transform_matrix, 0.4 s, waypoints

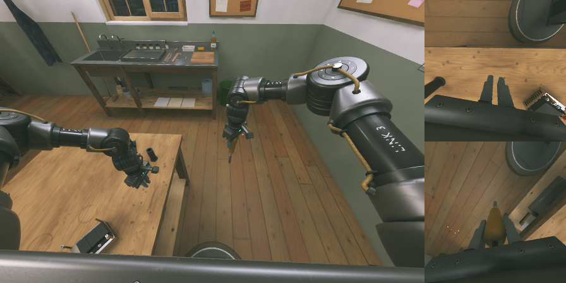R 583 -81 281, 1 1 -100, -74 67 -1, 34. L 419 329 162, 1 0 -100, -97 22 -1, 11. Base. Camera 128 3 806, 66 2 -75, 3 -100 0
right matrix: -0.670 -0.743 0.013 0.583 -0.743 0.670 0.006 -0.081 -0.013 -0.005 -1.000 0.281; gripper: 0.034
left matrix: -0.223 -0.975 0.007 0.419 -0.975 0.223 -0.002 0.329 0.000 -0.007 -1.000 0.162; gripper: 0.011
base: 0.000 0.000 0.000

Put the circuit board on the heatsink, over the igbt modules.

right matrix: -0.670 -0.742 0.012 0.584 -0.742 0.670 0.006 -0.081 -0.012 -0.005 -1.000 0.281; gripper: 0.000
left matrix: -0.224 -0.975 0.005 0.420 -0.975 0.223 -0.002 0.330 0.001 -0.006 -1.000 0.162
base: 0.111 0.000 -0.001
